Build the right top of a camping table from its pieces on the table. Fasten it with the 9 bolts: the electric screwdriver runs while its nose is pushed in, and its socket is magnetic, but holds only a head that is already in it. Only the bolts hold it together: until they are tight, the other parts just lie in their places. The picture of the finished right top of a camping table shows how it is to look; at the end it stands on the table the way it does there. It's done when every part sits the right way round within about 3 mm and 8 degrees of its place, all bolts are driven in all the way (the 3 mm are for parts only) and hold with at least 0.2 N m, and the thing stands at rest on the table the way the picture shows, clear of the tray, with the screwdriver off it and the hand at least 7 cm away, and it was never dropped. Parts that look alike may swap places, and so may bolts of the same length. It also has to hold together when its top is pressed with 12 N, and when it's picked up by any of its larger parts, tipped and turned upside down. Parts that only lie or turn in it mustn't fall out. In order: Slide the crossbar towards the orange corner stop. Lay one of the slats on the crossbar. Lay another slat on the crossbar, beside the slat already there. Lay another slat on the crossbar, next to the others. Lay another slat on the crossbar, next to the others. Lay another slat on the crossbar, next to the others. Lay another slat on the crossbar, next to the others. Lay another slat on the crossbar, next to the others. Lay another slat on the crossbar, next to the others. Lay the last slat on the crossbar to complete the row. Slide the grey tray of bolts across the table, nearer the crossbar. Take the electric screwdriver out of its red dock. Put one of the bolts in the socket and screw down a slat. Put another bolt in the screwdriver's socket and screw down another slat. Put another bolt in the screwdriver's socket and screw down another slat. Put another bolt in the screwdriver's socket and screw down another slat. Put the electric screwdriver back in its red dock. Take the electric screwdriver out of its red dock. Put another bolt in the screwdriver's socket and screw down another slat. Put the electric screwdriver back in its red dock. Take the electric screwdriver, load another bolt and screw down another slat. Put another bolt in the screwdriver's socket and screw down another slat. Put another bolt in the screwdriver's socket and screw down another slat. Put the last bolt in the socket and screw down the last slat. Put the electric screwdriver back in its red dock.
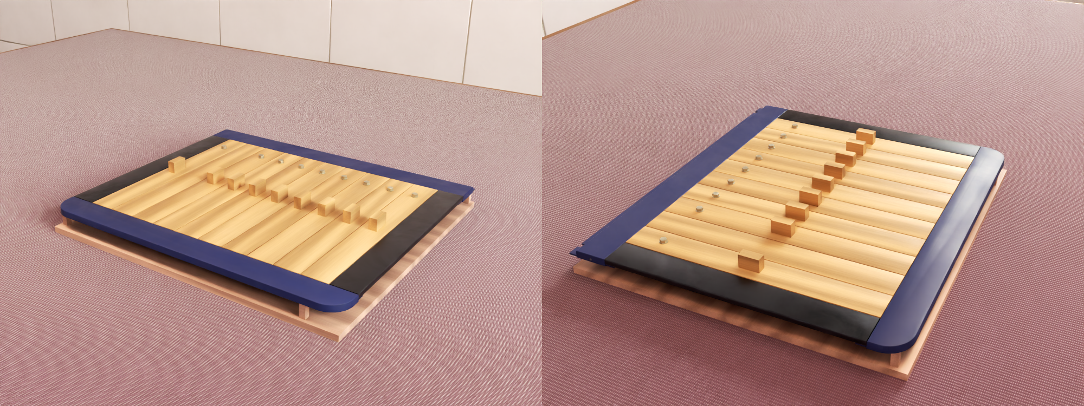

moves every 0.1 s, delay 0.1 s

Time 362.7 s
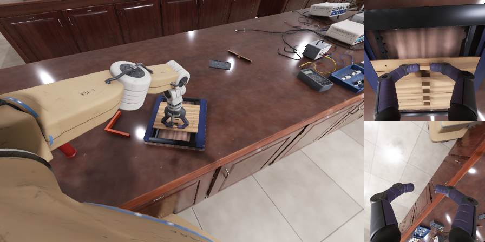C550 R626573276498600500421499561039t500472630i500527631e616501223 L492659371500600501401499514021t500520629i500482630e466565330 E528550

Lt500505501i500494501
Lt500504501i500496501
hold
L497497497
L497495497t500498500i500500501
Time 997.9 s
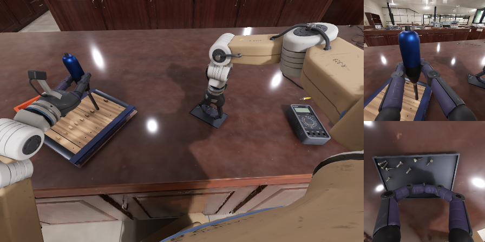C550 R530638370500600501574500433000t500493628i500506628e568548338 L429575352519510598598496481023t500494651i500455656e430604240 E472550

R501496498i500487490 Lt504446452i497572482
Rt500508495i500486489 Lt504446451i497572482
R500497498 Lt504446452i497572482
Rt500509494i500485488 Lt504446451i497572482
Ri500484487 Lt504446452i497572482
R500499498 Lt504446451i497572482
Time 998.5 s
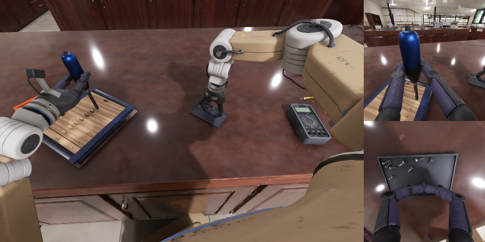C550 R530635370500600501574500433000t500493628i500506628e568546338 L429574351519510598598496481023t500494651i500455656e430603241 E472550

Rt500510493i500483486 Lt504446452i497572482
Lt504446451i497572482
Rt500511493i500482485 Lt504446452i497572482
Lt504446451i497572482
Rt500511492i500481484 Lt504446452i497572482
Rt500512492i500480483 Lt504446451i497572482
Lt504446452i497572482
Lt504446451i497572482
Lt504446452i497572482
Lt504446451i497572482
Rt500510493i500481484 Lt504446452i497572482
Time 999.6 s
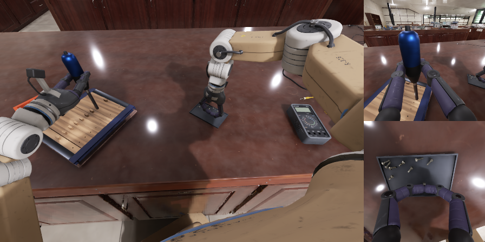C550 R530635370500600501574500433000t500493627i500506628e568546338 L429574351519510598598496481023t500494651i500455656e430603241 E472550

Rt500508495i500484487 Lt504446451i497572482
Rt500506496i500487490 Lt504446452i497572482
Rt500503498i500491493 Lt504446451i497572482
Rt500501500i500494496 Lt504446452i497572482
Ri500495496 Lt504446451i497572482
Lt504446452i497572482
Rt500505499i500491495 Lt504446451i497572482
Rt500505498i500491494 Lt504446452i497572482
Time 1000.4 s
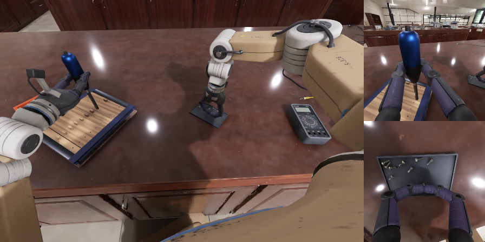C550 R530635370500600501574500433000t500493628i500506628e568546338 L429574351519510598598496481023t500494651i500455656e430603241 E472550

Rt500506498i500489493 Lt504446451i497572482
Rt500507497i500488492 Lt504446452i497572482
Ri500487491 Lt504446451i497572482
Rt500507496i500486490 Lt504446452i497572482
Ri500485489 Lt504446451i497572482
Rt500508495i500485488 Lt504446452i497572482
Ri500484488 Lt504446451i497572482
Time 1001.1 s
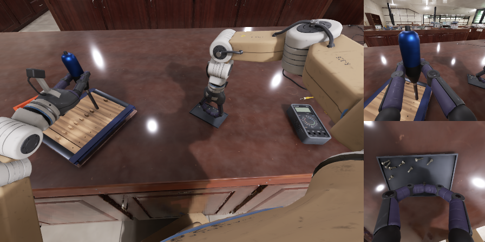C550 R530635370500600501574500433000t500494629i500506629e568546338 L429574351519510598598496481023t500494651i500455656e430603241 E472550

Rt500507496i500486489 Lt504446452i497572482
Rt500504497i500489492 Lt504446451i497572482
Rt500502499i500493495 Lt504446452i497572482
Rt500501500i500495496 Lt504446451i497572482
Lt504446452i497572482
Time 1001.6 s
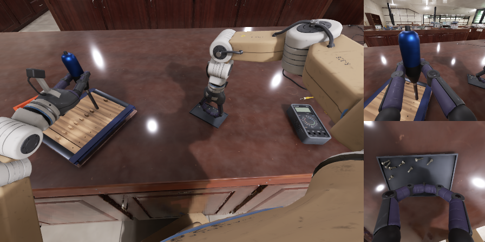C550 R530635370500600501574500433000t500494629i500506629e568546338 L429574351519510598598496481023t500494651i500455656e430603241 E472550

Rt500501500 Lt504446451i497572482
Lt504446452i497572482
Lt504446451i497572482
Lt504446452i497572482
Lt504446451i497572482
Lt504446452i497572482
Lt504446451i497572482
Lt504446452i497572482
Lt504446451i497572482
Lt504446452i497572482
Lt504446451i497572482
Lt504446452i496572482
Lt504446451i496572482
Lt504446452i496572482
Lt504446451i496572482
Lt504446452i496572482
Lt504446451i496572482
Lt504446452i496572482
Lt504446451i496572482
Lt504446452i496572482
Lt504446451i496572482
Lt504446452i496572482
Lt504446451i496572482
Lt504446452i496572482
Lt504446451i496572482
Lt504446452i496572482
Lt504446451i496572482
Lt504446452i496572482
Lt504446451i496572482
Lt504446452i496572482
Lt504446451i496572482
Lt504446452i496572482
Lt504446451i496572482
Lt504446452i496572482
Lt504446451i496572482
Lt504446452i496572482
Lt504446451i496572482
Lt504446452i496572482
Lt504446451i496572482
Lt504446452i496572482
Lt504446451i496572482
Lt504446452i496572482
Lt504446451i496572482
Lt504446452i496572482
Lt504446451i496572482
Lt504446452i496572482
Lt504446451i496572482
Lt504446452i496572482
Lt504446451i496572482
Lt504446452i496572482
Lt504446451i496572482
Lt504446452i496572482
Lt504446451i496572482
Lt504446452i496572482
Lt504446451i496572482
Lt504446452i496572482
Lt504446451i496572482
R500498498500501500500 Lt504446452i496572482
R500498498500504500500 Lt504446451i496572482
R500497498500507500500e494497501 Lt504446452i496572482
R500496498500514500500 Lt504446451i496572482e499499502
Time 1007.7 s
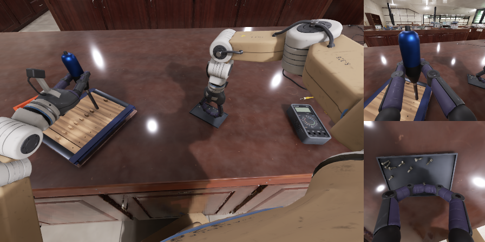C550 R530635370500600501572500430000t500493629i500506629e568546338 L429574351519510598598496481023t500494651i500455656e430602240 E472550

R499496498500520500500e494495501 Lt504446452i496572482
R500497498500528499500 Lt504446451i496572482e498502503
R498493499500534500500e495494501 Lt504446452i496572482
R500495498499540500500 Lt504446451i496572482
R500491499500544500500e496493500 Lt504446452i496572482
